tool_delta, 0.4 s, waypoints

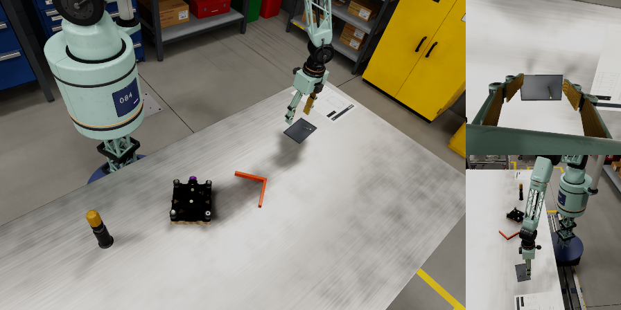R 396 942 1059, 0 100 0, 78 0 63, 110. Base. Camera 1011, 7 76 64, 100 -9 0

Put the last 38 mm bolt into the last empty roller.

R496502488500500498500 B500500500
